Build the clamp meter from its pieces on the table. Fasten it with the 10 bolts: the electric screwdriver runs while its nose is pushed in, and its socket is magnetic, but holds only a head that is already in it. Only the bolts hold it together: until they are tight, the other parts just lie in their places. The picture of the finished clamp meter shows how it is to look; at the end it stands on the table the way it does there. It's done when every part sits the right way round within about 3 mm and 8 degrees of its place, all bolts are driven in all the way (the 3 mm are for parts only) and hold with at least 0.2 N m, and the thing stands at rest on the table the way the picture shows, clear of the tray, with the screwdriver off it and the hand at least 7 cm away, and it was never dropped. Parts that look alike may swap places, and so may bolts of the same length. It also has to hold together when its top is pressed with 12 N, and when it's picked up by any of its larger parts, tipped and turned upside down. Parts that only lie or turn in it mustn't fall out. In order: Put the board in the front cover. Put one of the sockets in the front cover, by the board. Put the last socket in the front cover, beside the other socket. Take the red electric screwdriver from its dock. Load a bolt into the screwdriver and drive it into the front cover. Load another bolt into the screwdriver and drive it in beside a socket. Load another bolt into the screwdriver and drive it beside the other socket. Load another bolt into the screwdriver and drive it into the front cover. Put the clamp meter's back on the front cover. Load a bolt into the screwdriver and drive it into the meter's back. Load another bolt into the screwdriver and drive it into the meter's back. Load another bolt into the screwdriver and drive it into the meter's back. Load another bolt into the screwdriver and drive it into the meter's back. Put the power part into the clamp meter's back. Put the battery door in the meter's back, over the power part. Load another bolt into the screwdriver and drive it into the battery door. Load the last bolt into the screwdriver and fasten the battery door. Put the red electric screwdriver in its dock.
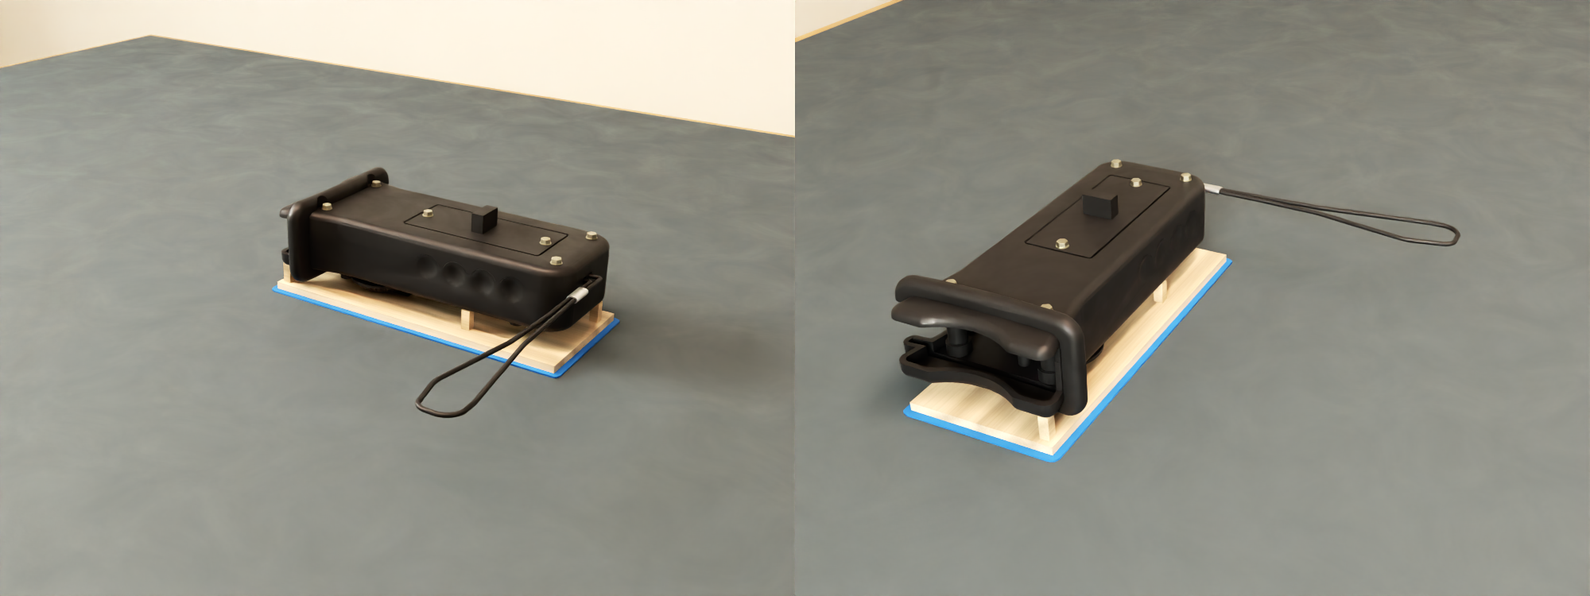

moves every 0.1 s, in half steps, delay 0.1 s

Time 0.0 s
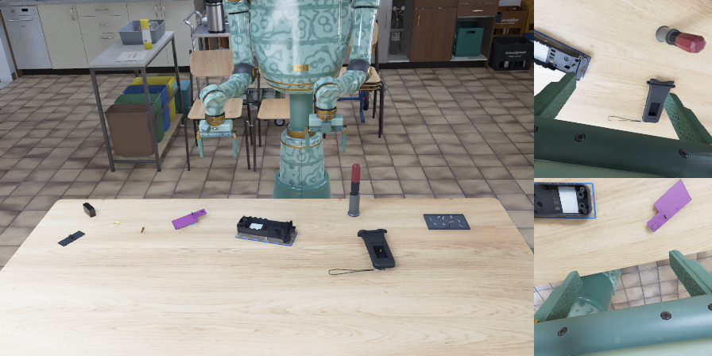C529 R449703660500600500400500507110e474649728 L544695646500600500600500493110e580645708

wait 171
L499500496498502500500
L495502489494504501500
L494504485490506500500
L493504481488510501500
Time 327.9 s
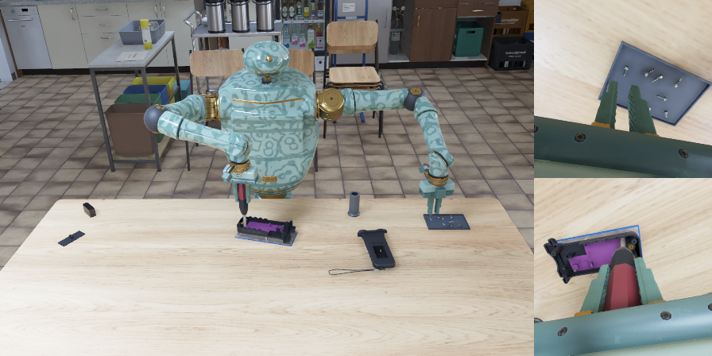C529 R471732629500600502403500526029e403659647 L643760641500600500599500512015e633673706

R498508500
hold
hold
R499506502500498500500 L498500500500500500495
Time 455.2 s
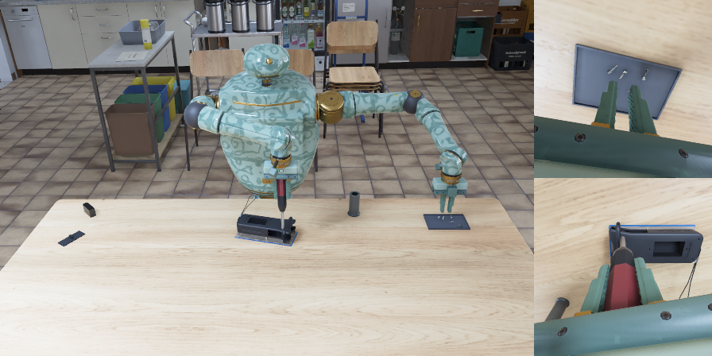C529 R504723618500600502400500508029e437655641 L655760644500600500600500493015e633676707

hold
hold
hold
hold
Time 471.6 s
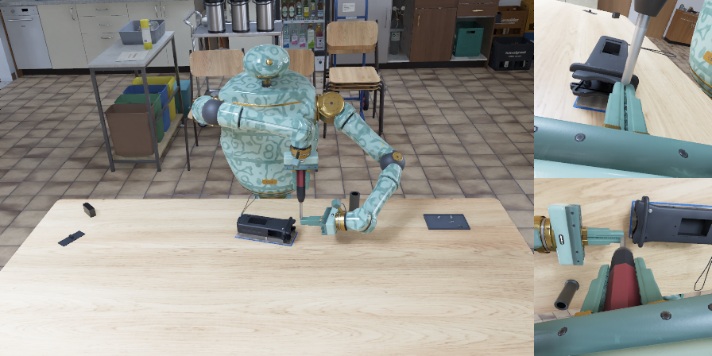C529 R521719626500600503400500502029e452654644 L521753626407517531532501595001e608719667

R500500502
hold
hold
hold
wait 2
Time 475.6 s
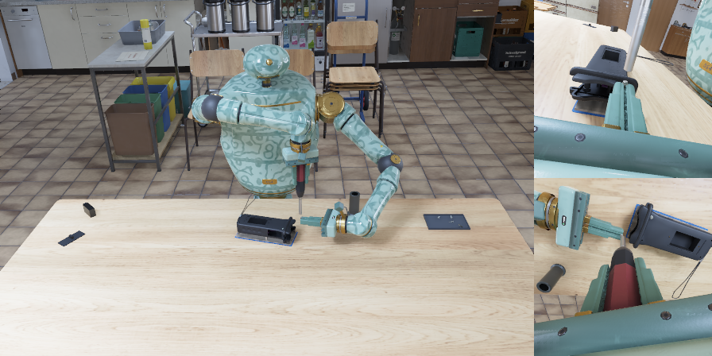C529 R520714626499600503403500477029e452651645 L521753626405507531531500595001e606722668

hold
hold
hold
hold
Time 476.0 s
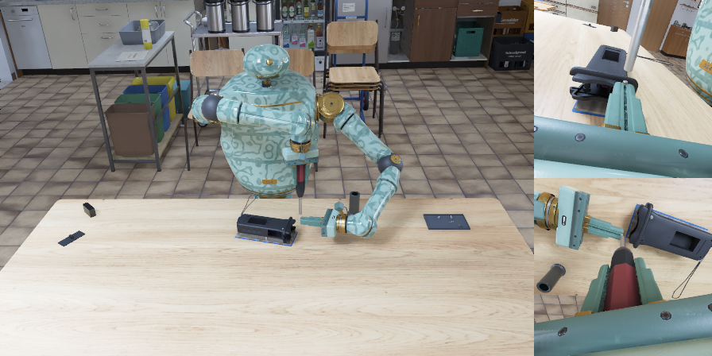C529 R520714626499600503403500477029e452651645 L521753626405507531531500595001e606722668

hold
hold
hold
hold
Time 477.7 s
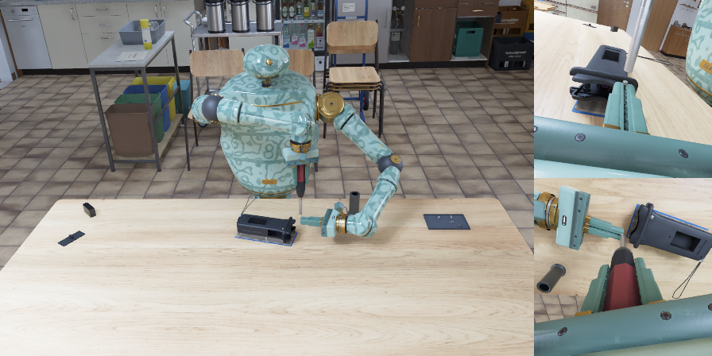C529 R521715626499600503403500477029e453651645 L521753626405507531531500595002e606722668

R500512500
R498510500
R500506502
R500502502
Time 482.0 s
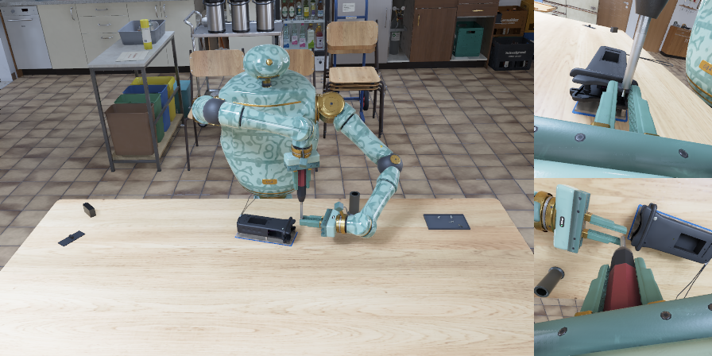C529 R521719626499600503403500477029e453654644 L521752626405507531531500595015e606722668

L502500501
L506500501
R496494501 L518500498503500495500
R493488504 L536498497510500489500
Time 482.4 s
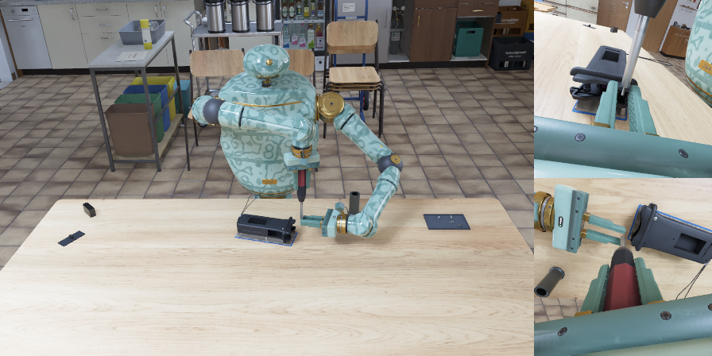C529 R521719626499600503403500477029e453653644 L523753626405508531531499595015e607721668

R481478507 L555496499520498481500
R460460512 L573496503536494469500
R441448519 L584496506547490457500e546440518
R425446523 L589496509554484452500
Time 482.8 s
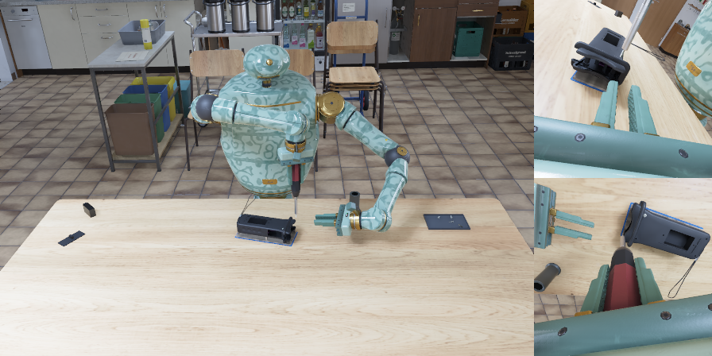C529 R513712628500600502403500477029e444648644 L538752626407521531523469592015e615712671

R411454524 L596494511557480449500
R403470526 L592492514555476449500
R398486529 L594490512554472450500
R395500532 L594494514554468450500
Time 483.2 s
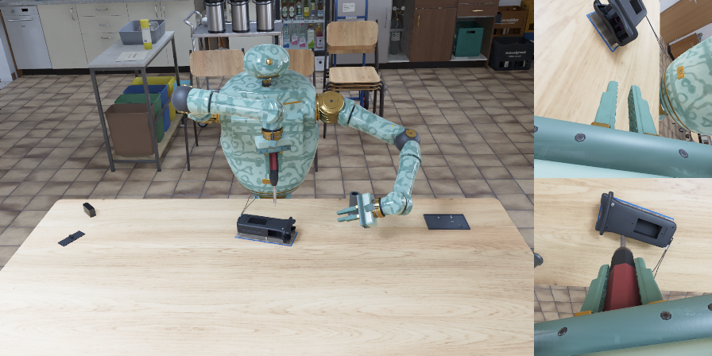C529 R492705634500600502403500477029e422642647 L559750628415544527487431571015e624699678

R399512531 L596502513552464450500
R408528529 L598506513550458451500
R426538526 L598508513546454452500
R453540520 L600506512544452452500
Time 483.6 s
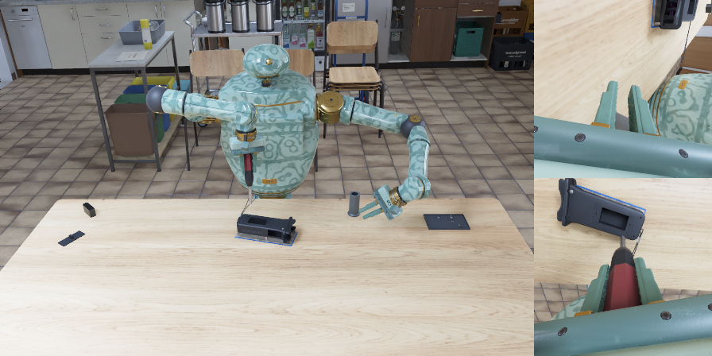C529 R473711640500600502403500477029e403645652 L581751631427565523442425530015e629690685

R477534514 L602504514542450453500
R492522508 L605504515538446454500
R497510503 L605506517534442455500
L603506516530438455500
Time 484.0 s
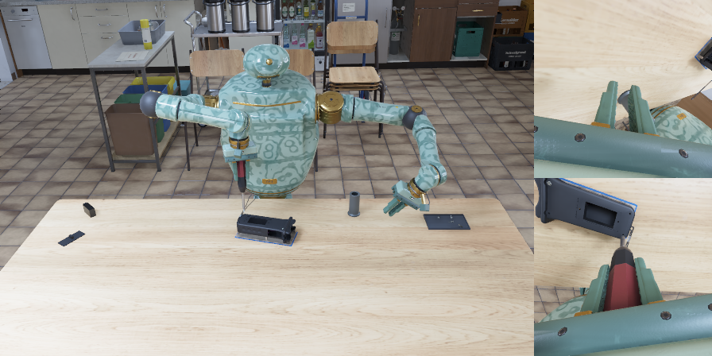C529 R470717642499600503403500477029e400648652 L601752633443580518418445486015e631685691

L602506514526436456500
L602508514523436459500
L603512516517434461500
L604516513513432462500
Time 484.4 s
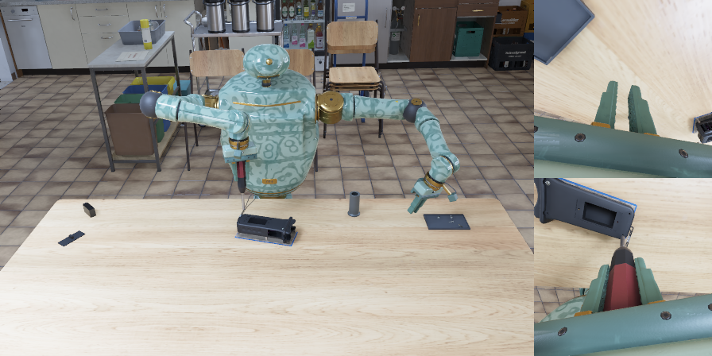C529 R470717642499600503403500477029e400648652 L627754637466594510429482432015e633680699

L601518510509430463500
L597518509505430464500
L591516511502432467500
L579512509499440471500
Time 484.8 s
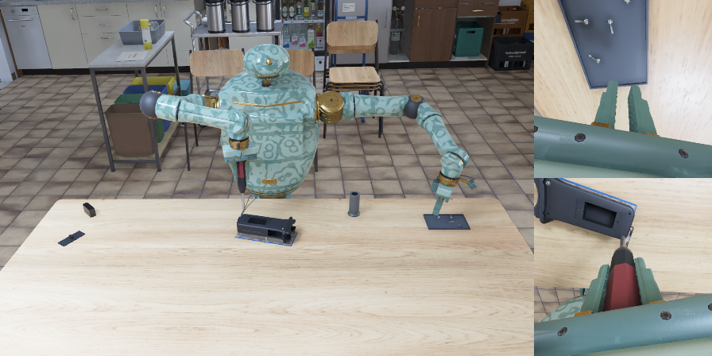C529 R470717642499600503403500477029e400648652 L648758639488599503471500404015e633678701

L562508507497452478500
L538506503497472486500
L519504502498486492500
hold
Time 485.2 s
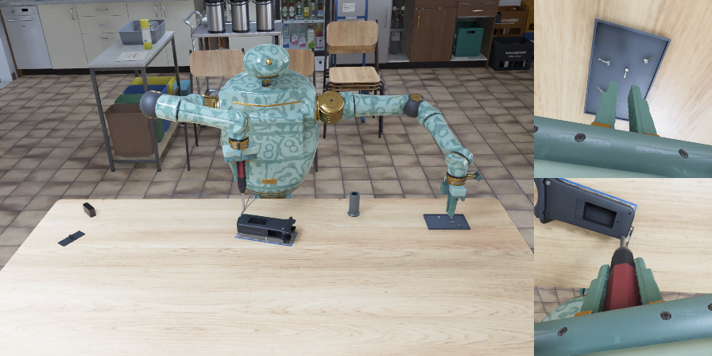C529 R470717642499600503403500477029e400648652 L658760639499600500496500400015e633678702

hold
L500498500
hold
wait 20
R499500504
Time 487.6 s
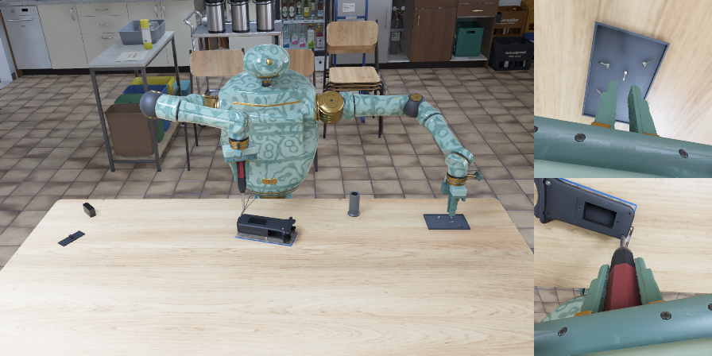C529 R470717642499600503403500477029e400648652 L658760639500600500496500400015e633678702

R499502504
R499506504
R501508504
R500508502
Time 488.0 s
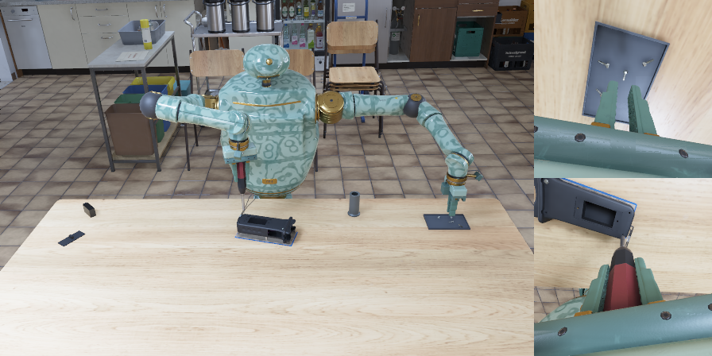C529 R470719642499600503403500477029e400649652 L658760639500600500496500400015e633678702

R500506500
R498506500
R499504502
R499504502
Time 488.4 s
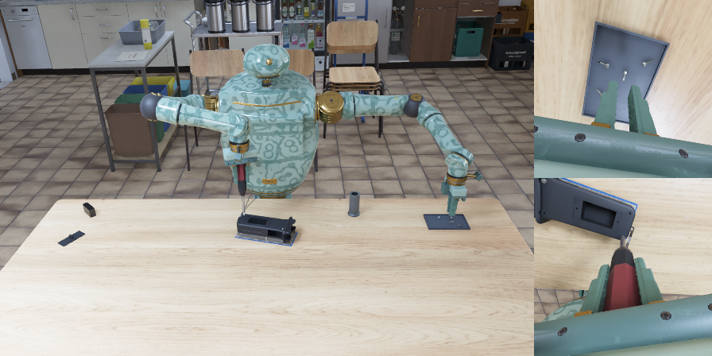C529 R470720642499600502403500478029e400650651 L658760639500600500496500400015e633678702

R500498502
hold
hold
hold
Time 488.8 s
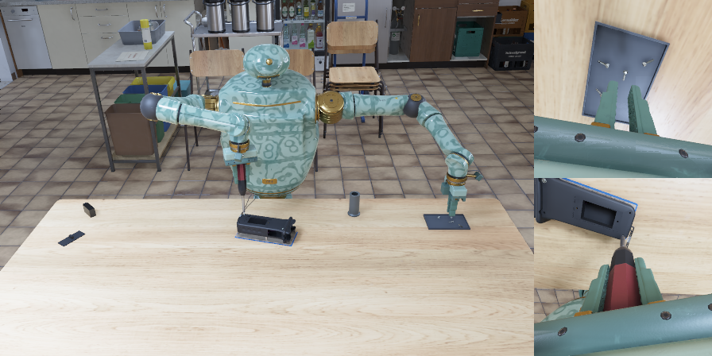C529 R470720642499600503403500477029e400650651 L658760639500600500496500400015e633678702

hold
hold
hold
hold
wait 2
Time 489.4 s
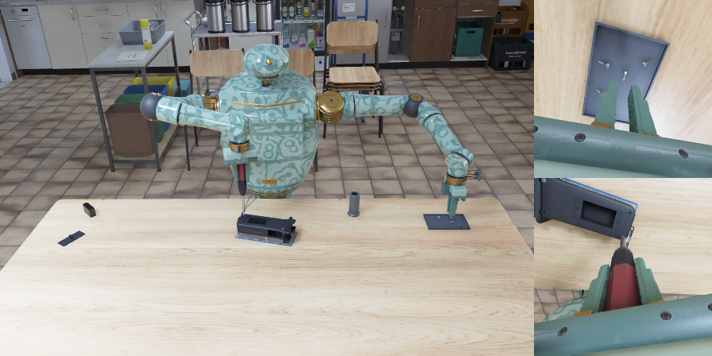C529 R470720642499600503403500477029e400650651 L658760639500600500496500400015e633678702

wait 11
R498498500
R498500499
R497500497
hold
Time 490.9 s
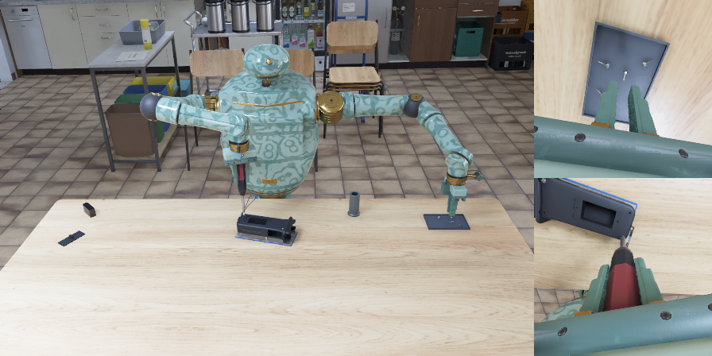C529 R469720642499600503403500477029e400650651 L658760639500600500496500400015e633678702

hold
R500498500
hold
hold
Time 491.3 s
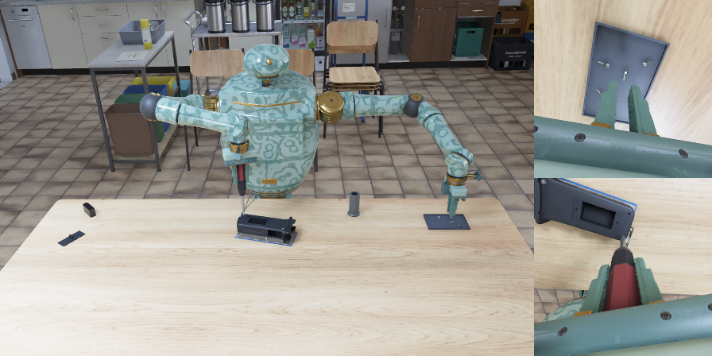C529 R469720642499600503403500477029e400650651 L658760639500600500496500400015e633678702

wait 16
R500500502
R499500504
hold
hold
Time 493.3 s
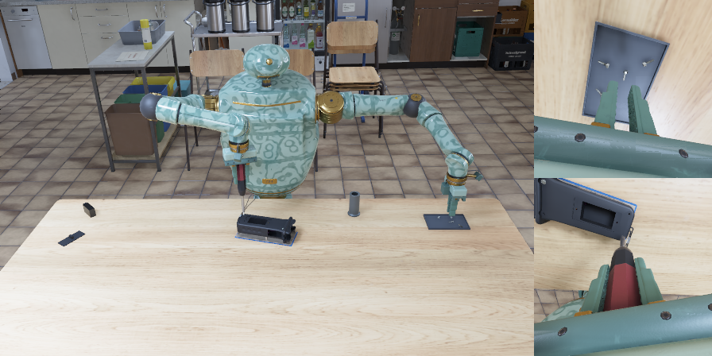C529 R469720642499600502403500477029e400650652 L658760639500600500496500400015e633678702

R499500502
hold
R498500500
hold
hold
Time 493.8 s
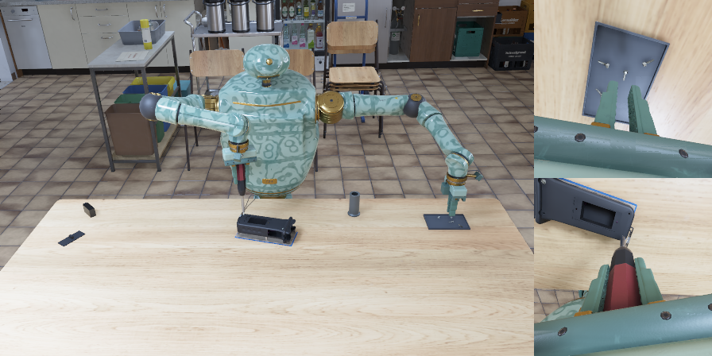C529 R469720642500600502403500477029e399650652 L658760639500600500496500400015e633678702

R502500500
hold
R502500501
R502502501
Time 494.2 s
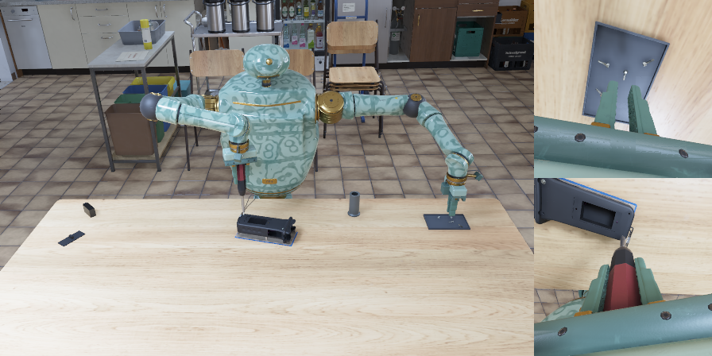C529 R469720642499600503403500478029e400650651 L658760639500600500496500400015e633678702

R500502502
hold
R498500500
R498502500
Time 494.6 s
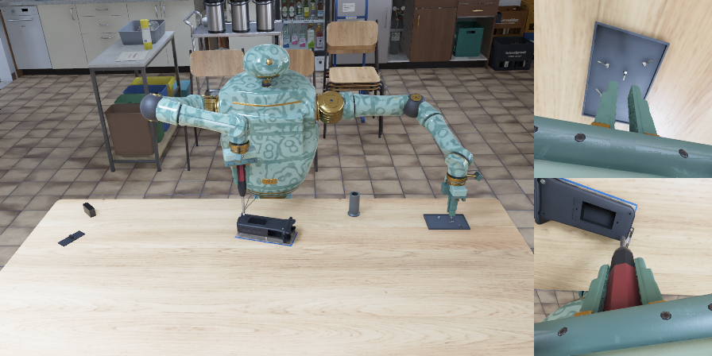C529 R470721642499600502403500477029e400650651 L658760639500600500496500400015e633678702

R498502500
R499502502
R501504504
hold
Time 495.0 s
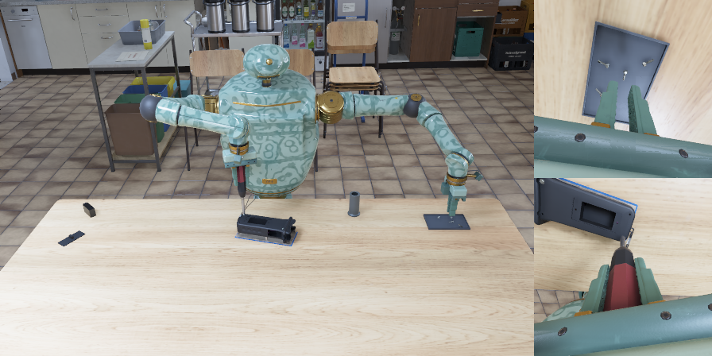C529 R469722642500600502403500478029e400651651 L658760639500600500496500400015e633678702

hold
hold
hold
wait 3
R500502502
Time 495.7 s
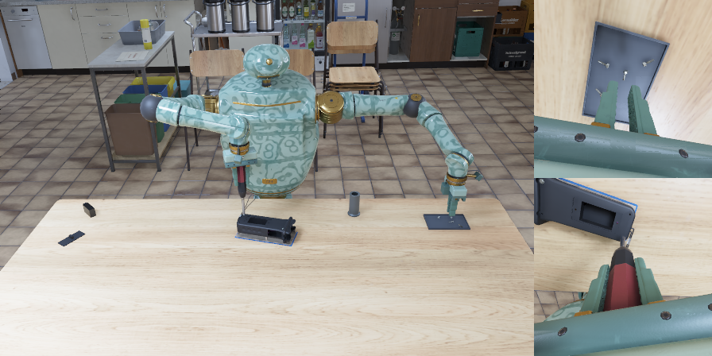C529 R470722642499600502403500477029e400651651 L658760639500600500496500400015e633678702

R500504502
hold
R498504500
hold
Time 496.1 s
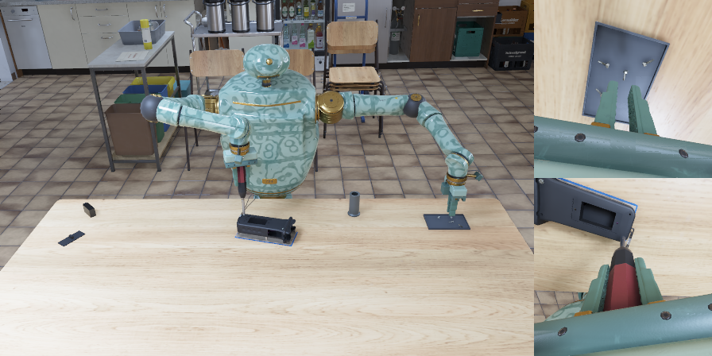C529 R470722642499600502403500477029e400651651 L658760639500600500496500400015e633678702

hold
hold
R500504502
R500506502
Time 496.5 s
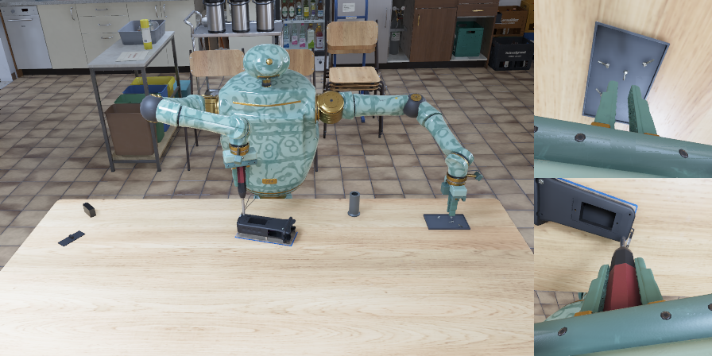C529 R469723642499600502403500477029e400651651 L658760639500600500496500400015e633678702

hold
hold
R499506502
hold
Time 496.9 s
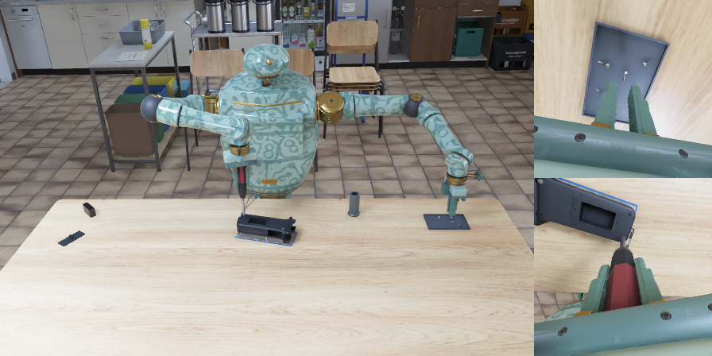C529 R470723642499600502403500477029e400651651 L658760639500600500496500400015e633678702

hold
hold
R499506502
hold
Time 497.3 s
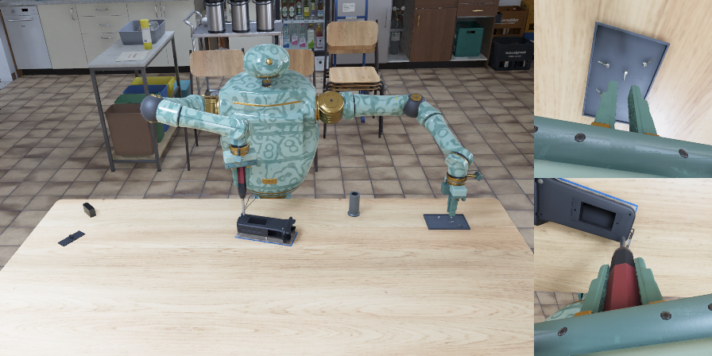C529 R469723642499600502403500477029e400652651 L658760639500600500496500400015e633678702

R500506502
R500506502
hold
R499506502
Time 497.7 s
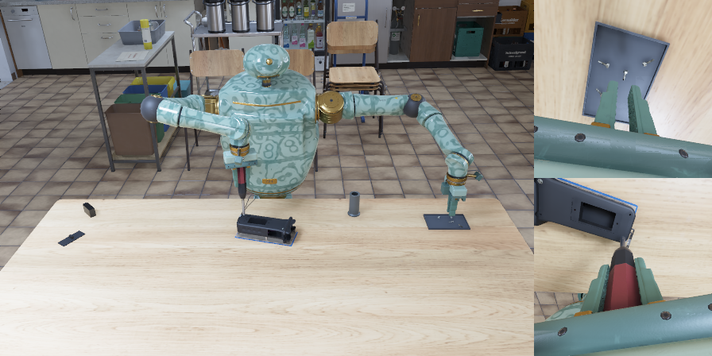C529 R470723642499600502403499477029e400652651 L658760639500600500496500400015e633678702

hold
R499506502
hold
R499506502
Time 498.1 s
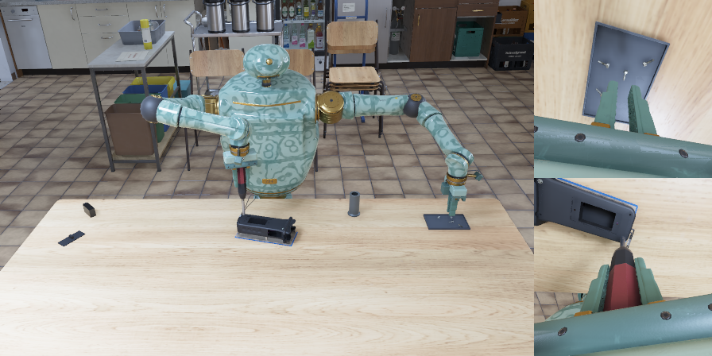C529 R470724642499600502403500477029e400652651 L658760639500600500496500400015e633678702

R499508502
hold
hold
hold
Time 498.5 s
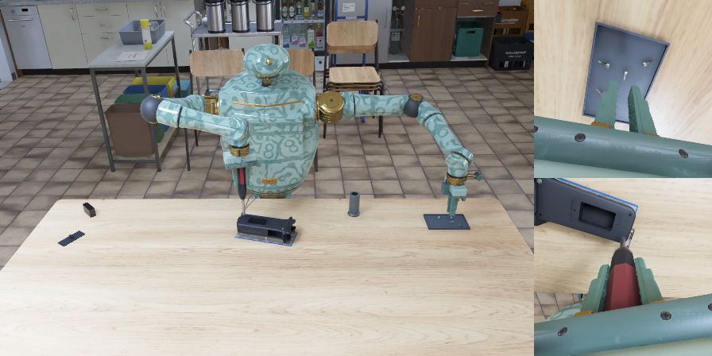C529 R469724642499600502403500477029e400652651 L658760639500600500496500400015e633678702

hold
hold
hold
R500508502
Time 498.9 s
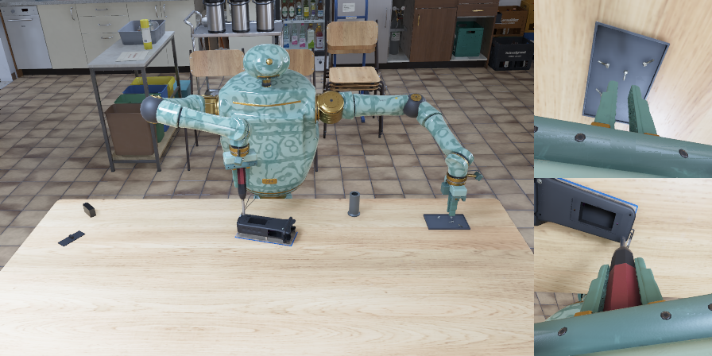C529 R469724642499600502403500477029e400652651 L658760639500600500496500400015e633678702

hold
R499506502
hold
hold
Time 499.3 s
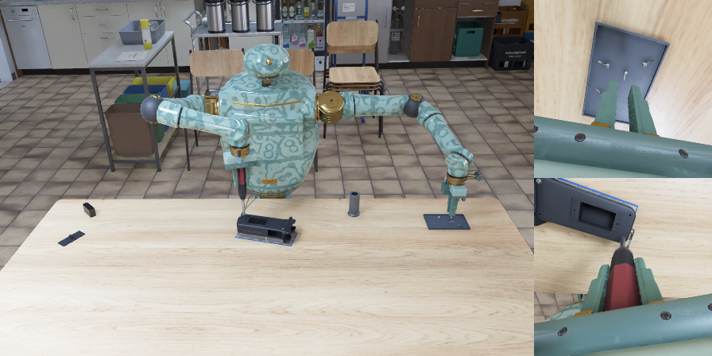C529 R470724642499600502403500477029e400652650 L658760639500600500496500400015e633678702

hold
hold
R499508502
hold
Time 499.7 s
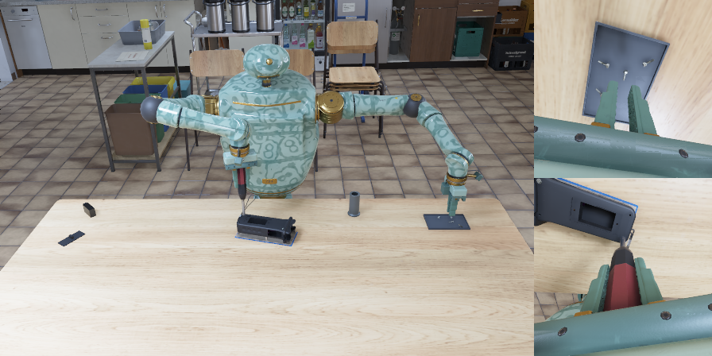C529 R470724642499600502403500477029e400652650 L658760639500600500496500400015e633678702

hold
hold
hold
hold
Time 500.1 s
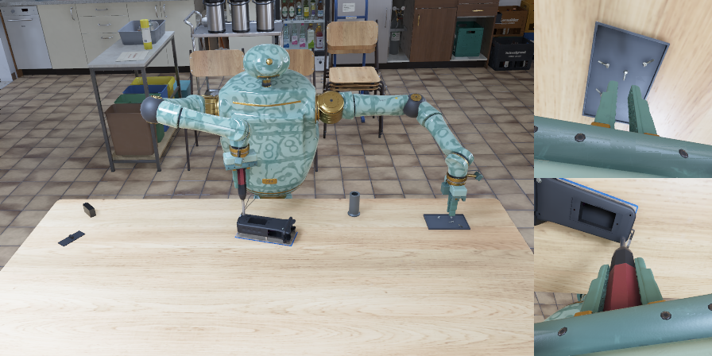C529 R469724642499600502403500477029e400652650 L658760639500600500496500400015e633678702

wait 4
R499508502
hold
hold
hold
R499506502 L500502500500500500495
R499502502502496500500 L500506498500502500500
R499498502502492500500 L498516499
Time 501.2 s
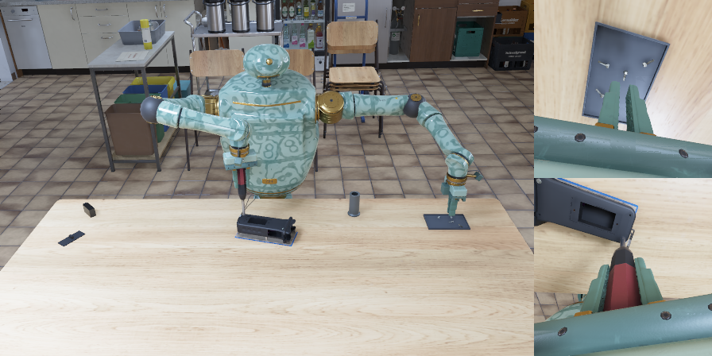C529 R469724642499600502403500477029e400652650 L658760639500600500496500400010e633678702

R499496502500492500500 L498528500500504500500
R501494504500494500500 L498532500
R500490502 L500530498
R500488502 L500522500
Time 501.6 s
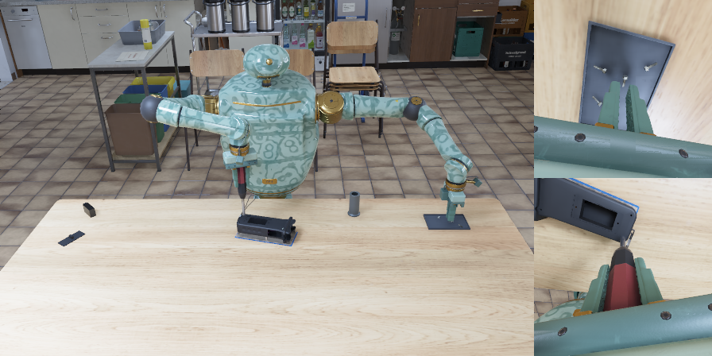C529 R469723642499600502404500472029e400651651 L658767639500600500494500400010e633681699

L500510500
L500502502
L500500500
hold
L500500500500500500490
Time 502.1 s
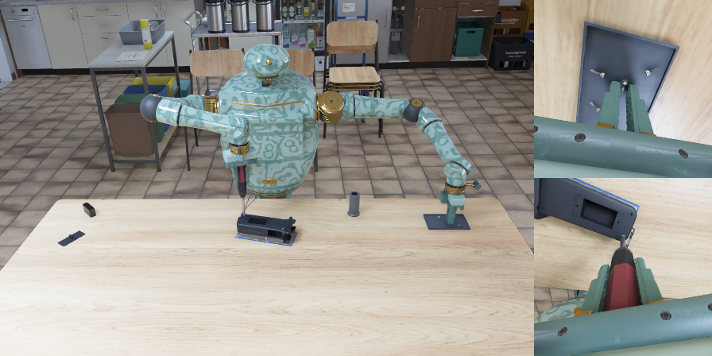C529 R470722642499600502404500472029e400651651 L658769639500600500494500400010e633681699

hold
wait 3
L500498502
hold
hold
